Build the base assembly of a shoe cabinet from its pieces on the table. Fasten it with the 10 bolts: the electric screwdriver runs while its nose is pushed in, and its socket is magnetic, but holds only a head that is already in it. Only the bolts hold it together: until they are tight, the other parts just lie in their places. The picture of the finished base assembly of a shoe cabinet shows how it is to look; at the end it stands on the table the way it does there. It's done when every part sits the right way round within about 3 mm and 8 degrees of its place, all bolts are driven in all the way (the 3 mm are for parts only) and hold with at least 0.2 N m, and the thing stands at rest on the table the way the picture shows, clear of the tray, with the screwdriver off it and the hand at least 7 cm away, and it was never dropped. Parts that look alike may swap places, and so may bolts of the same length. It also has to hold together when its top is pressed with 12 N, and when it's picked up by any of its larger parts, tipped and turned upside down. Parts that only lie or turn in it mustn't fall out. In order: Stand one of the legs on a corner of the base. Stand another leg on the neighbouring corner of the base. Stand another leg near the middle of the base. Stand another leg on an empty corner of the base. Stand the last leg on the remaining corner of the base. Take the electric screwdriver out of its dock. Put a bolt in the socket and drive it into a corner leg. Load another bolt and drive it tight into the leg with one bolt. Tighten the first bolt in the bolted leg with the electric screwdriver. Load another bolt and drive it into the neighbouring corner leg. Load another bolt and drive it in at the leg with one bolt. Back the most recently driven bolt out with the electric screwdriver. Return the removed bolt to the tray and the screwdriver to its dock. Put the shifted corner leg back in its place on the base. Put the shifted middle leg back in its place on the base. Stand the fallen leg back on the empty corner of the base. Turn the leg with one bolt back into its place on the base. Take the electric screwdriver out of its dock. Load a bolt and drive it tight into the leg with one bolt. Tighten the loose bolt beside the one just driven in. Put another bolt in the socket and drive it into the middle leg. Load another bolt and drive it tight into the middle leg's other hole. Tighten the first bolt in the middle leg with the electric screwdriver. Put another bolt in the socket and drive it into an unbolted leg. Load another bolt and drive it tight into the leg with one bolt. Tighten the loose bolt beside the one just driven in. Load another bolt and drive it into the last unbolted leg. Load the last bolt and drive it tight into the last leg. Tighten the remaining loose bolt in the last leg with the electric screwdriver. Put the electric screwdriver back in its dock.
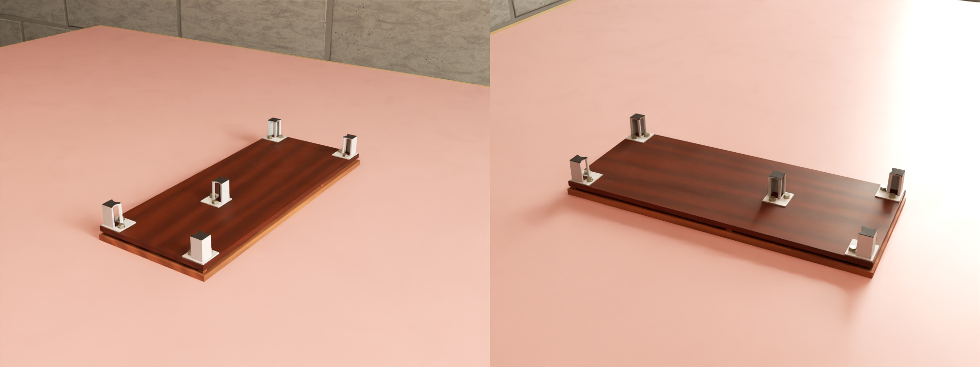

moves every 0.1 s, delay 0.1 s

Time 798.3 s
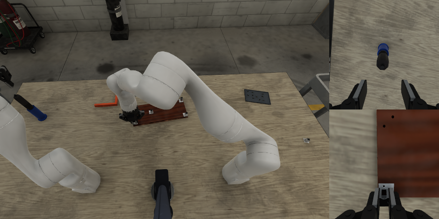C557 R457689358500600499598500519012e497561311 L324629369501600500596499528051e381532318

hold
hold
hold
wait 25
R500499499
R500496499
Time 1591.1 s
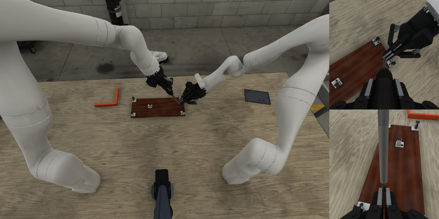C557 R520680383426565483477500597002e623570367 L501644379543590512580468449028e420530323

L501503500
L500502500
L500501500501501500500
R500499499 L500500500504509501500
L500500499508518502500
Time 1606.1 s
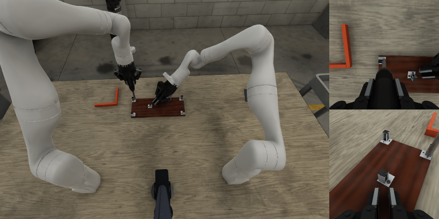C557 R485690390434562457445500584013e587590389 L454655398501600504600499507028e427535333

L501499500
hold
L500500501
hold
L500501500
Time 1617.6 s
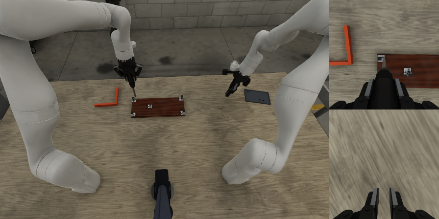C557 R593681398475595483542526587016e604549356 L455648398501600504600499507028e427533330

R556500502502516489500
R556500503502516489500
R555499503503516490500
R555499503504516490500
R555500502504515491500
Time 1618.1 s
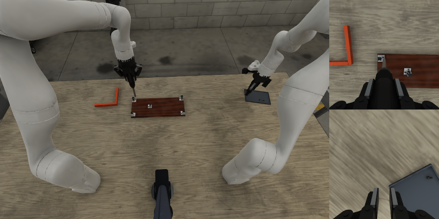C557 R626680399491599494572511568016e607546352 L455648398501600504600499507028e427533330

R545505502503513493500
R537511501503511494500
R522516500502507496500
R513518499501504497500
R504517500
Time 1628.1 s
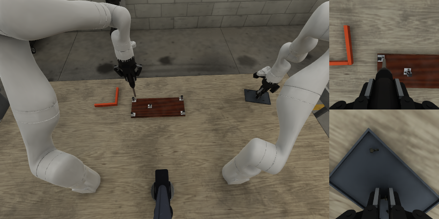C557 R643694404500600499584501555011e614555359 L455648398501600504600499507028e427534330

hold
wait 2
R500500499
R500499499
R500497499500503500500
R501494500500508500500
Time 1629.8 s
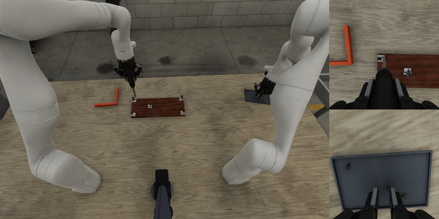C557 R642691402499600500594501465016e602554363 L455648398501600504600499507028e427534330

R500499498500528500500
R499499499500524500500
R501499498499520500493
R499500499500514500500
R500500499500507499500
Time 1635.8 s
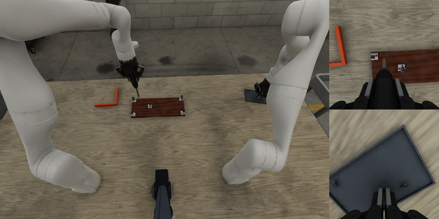C557 R642692400499600500573501432002e599556366 L461646395507600505600494498028e425532328

R481484498499489504500 L543479479505518487500
R469486496499481507500 L548477476507520486500
R459491493500474509500 L549478476508519486500
R453494492501470511500 L544482479508517488500
R450495492502469512500 L538489483507514490500
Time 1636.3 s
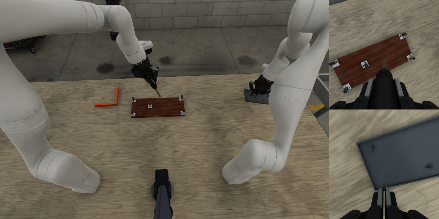C557 R627685398489599497591509459002e597550360 L484636383532594511590474464028e419527317

R449496492503469513500 L531497487505511492500
R448496493504468513500 L523504493504507494500
R448496493506468513500 L515508498
R447495493507469514500 L508508500500501498500
R448495493508470514500 L504505500
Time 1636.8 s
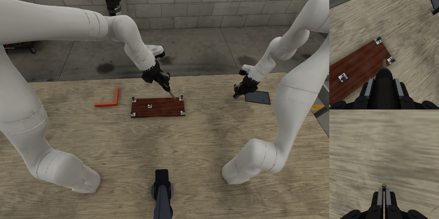C557 R599683394470595492593531518002e601546355 L497636378542590512581469450028e419527315

R449495495509471514500 L501503501500500500500
R449496495510472514500
R451497494511473515500e511506502
R451498493512474515500
R452498493513474514500
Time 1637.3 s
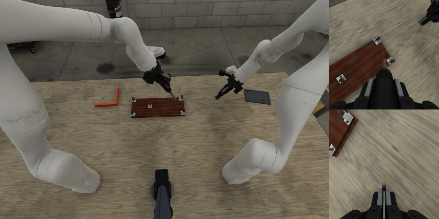C557 R572680391452587488560542568002e606547353 L498638378543590512580468450028e419527317

R452497494514475514500
R452497493515476515500
R453497493515477515500
R453496492516477515500
R452496492517478515500
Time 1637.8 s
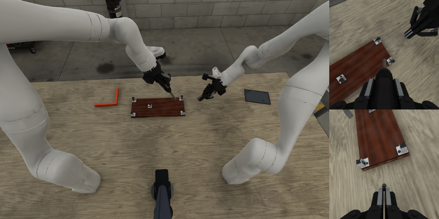C557 R543678387436575484507526596002e615555358 L498638378543590512580468450028e419527317

R454498493517481515500
R456500493515484513500
R465504494511489509500
R473506496507493506500
R484507497504497504500
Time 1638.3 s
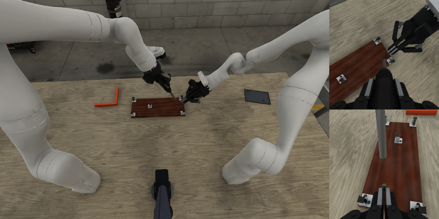C557 R523678384427566482478502598002e620564364 L498638378543590512580468450028e419527317

R491505498
R497503499
hold
hold
hold
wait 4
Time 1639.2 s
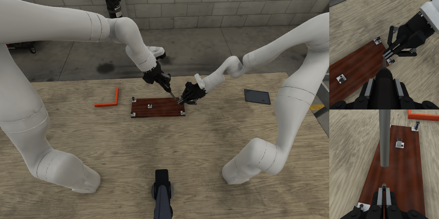C557 R520680383426565483477500597002e621569367 L498638378543590512580468450028e419527317

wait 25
L500500500
L501501500
L502504500
L503506501
L503508501
L504508501
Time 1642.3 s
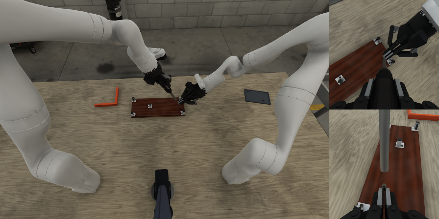C557 R520680383426565483477500597002e621569367 L499640379543590512580468450028e420528318

L504509500
L503508500
L502505500
L502503500
L502502500
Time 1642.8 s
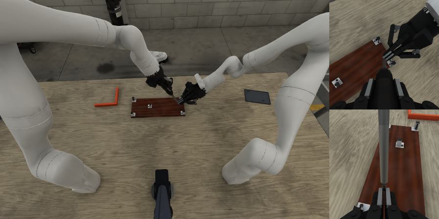C557 R520680383426565483477500597002e621569367 L501644379543590512580468450028e422529321

L501503500
L501502500
hold
L501499500504507500500
L500500499508517501500
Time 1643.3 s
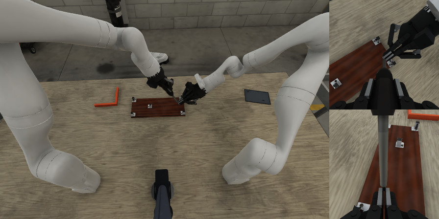C557 R520680383426565483477500597002e621569367 L501645379543590512580469449028e422529322

L499500500510523502500
L499500500510525502500
R500499500 L499499501511525502500
L500499501511524502500
L501499501509520502500
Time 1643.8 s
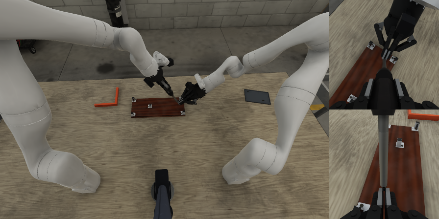C557 R520680383426565483477500597002e621569367 L501645379544589510547487413028e417531326

L501499500506515502500
L501499500500502500500
L500500499494486498500
L499500499490477497500
L500499500489476498500
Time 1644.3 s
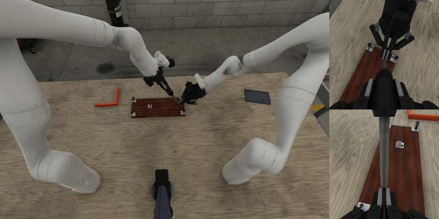C557 R520680383426564483477500597002e621569367 L501645379544589510549486414028e417531327

L500499501489476498500
L500500500489476498500
L500500500490475497500
L500500500490475498500
L500499500489476498500
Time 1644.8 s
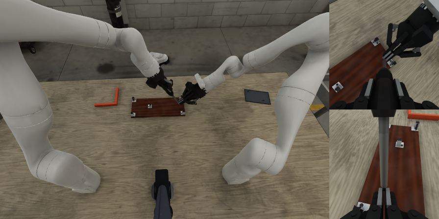C557 R520680383426565483477500597002e621569367 L501645379543589512582467453028e422529322

L500499500489476498500
L500500500489476497500
L500500500490476498500
L500500500493483499500
L500500500497493500500
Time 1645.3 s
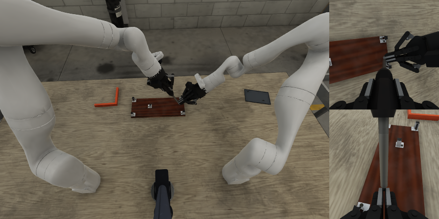C557 R520680383426565483477500597002e621569367 L501646379542590513591459494028e426529320

hold
hold
hold
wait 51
R500500500500500500514
R500500500500500500507
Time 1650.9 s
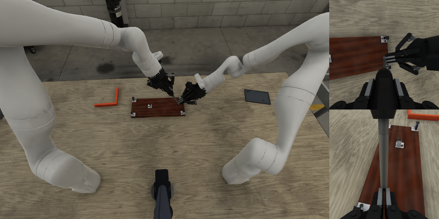C557 R520680383426565483477500597002e621569367 L501646379541590513591459497028e427529320

hold
hold
hold
R502500500 L499498500
R504498501 L498496500
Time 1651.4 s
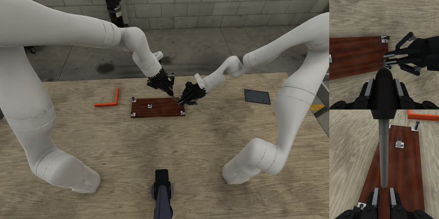C557 R520680383426565483477500597013e621569367 L501646379541590513591459497028e427529319

R504496502500499500500 L494493501500499500500
R502495503500498499500 L490492501499499501500
R493497504500496499500 L481492504499499503500
R482498505500493500500 L472494507498499506500
R468500507500490500500e466507521 L464496510498499509500
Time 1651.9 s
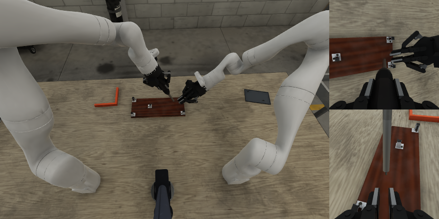C557 R519678385427565480473499596013e619567367 L495643380538592512593462499028e425528317

R457502509499489500500 L457499513497499511500
R450503508499487501500 L453501514496498511500
R449505508499487502500 L451501516496498512500
R454507506500489502500 L452501515497498512500
R462511504500491501500 L453502514497498512500
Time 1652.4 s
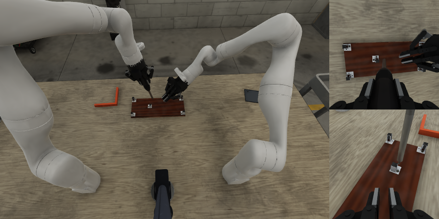C557 R496680389432563463453500588013e598575380 L472642387519598508598481503028e424528319

R473515503500494501500 L457504512497498511500
R483518502499496501500e481520511 L464506510498499510500
R492518502 L474509508499499507500
R497514500 L484511506499499504500
R500510500 L492510503
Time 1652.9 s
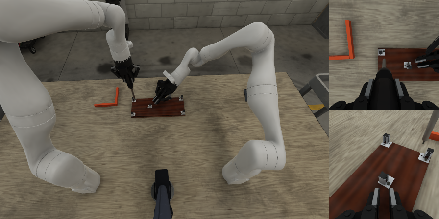C557 R485688390435562457445500583013e585586388 L453645393502600504600497506028e425530324

R500505500 L498508501500500501500
R500503500 L500504500
hold
hold
hold
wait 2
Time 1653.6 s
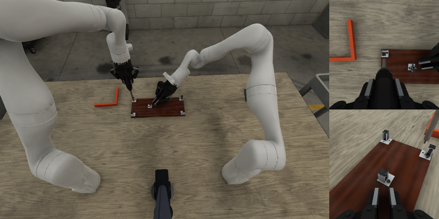C557 R485690390434562457445500584013e585588389 L452649393501600504600499507028e426531326

hold
hold
hold
hold
hold
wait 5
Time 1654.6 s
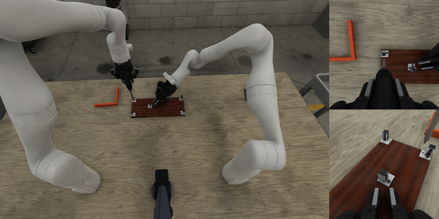C557 R485690390434562457445500584013e585588389 L452648393501600504600499507028e426531326

hold
hold
hold
hold
hold
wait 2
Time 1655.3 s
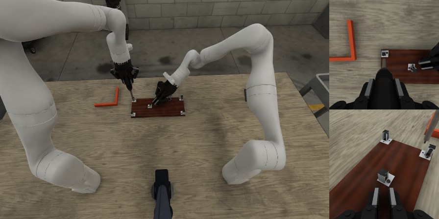C557 R485690390434562457445500584013e585588389 L452649393501600504600499507028e426531326

hold
hold
hold
hold
hold
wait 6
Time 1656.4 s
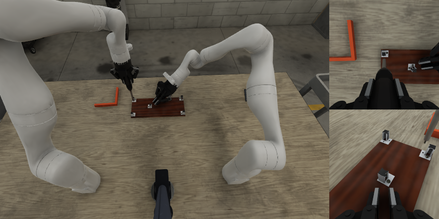C557 R485690390434562457445500584013e585588389 L452649393501600504600499507028e426531326

hold
hold
hold
hold
hold
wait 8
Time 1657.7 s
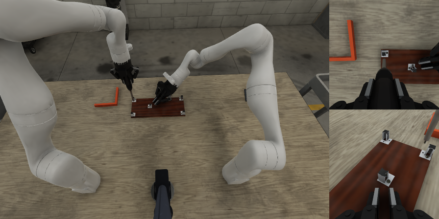C557 R485690390434562457445500584013e585588389 L452649393501600504600499507028e426531326

L500500500
L499502500
L499505501
L498507501
L499508502
L499508502
L499507502
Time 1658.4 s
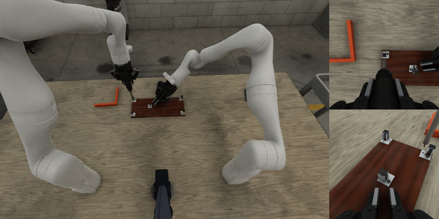C557 R485690390434562457445500584013e585588389 L451651394501600504600499507028e426532327

L499504502
L500502501
L500501500
L500501500
L500501500
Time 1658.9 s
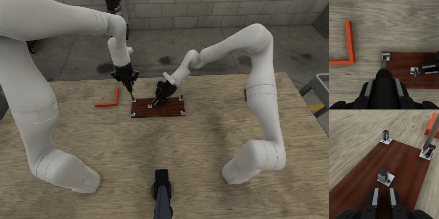C557 R485690390434562457445500584013e585588389 L451654395501600504600499507028e426533329

L500501500
L500501500
hold
L501500501
hold
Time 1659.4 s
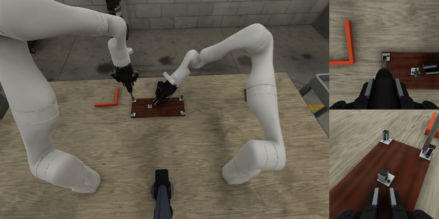C557 R485690390434562457445500584013e585588389 L451655395501600504600499507028e427533329

L501500501
hold
L499499500
hold
L500499499
hold
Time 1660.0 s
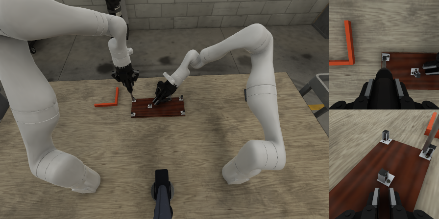C557 R485690390434562457445500584013e585588389 L451655395501600504600499507028e427533330

L501500500
hold
L500501500
hold
L499501500
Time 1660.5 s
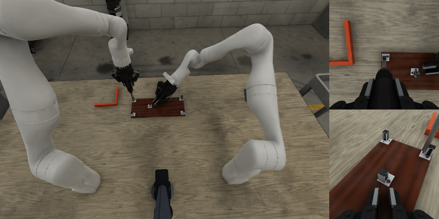C557 R485690390434562457445500584013e585588389 L451656395501600504600499507028e427533330

hold
hold
hold
hold
hold
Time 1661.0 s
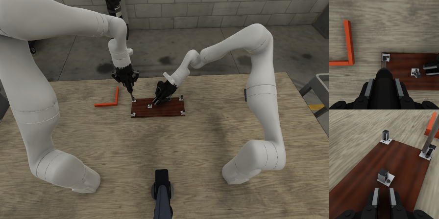C557 R485690390434562457445500584013e585588389 L451656395501600504600499507028e427533330

hold
hold
hold
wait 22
L500501499
L500503498
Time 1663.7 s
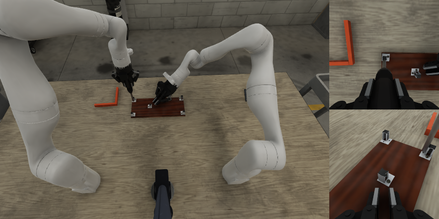C557 R485690390434562457445500584013e585588389 L451656395501600504600499507028e427533330

L500505498
L500506498
hold
L499505499
hold
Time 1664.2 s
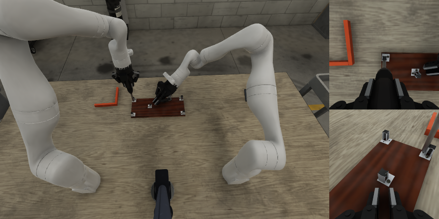C557 R485690390434562457445500584013e585588389 L451656395501600505600498506028e427533330

L498504498
L499504498
hold
hold
hold
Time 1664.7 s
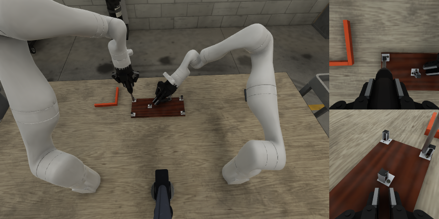C557 R485690390434562457445500584013e585588389 L451656395502600505600498507028e427533330

L500504499
hold
hold
L499504499
hold
hold
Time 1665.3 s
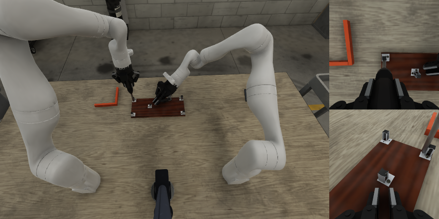C557 R485690390434562457445500584013e585588389 L451656395501600504600499506028e427533330

L500502499
L500499500
hold
hold
hold
